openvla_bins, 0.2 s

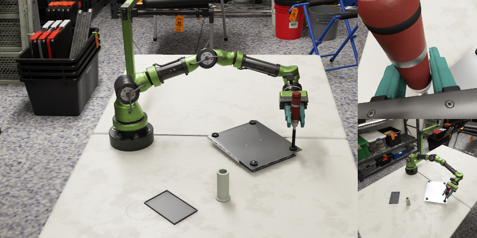R 398 12 1801, -4 81 -58, -100 1 8, 34. Camera 1019, -4 -88 -47

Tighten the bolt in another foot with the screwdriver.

127 128 127 128 128 128 0
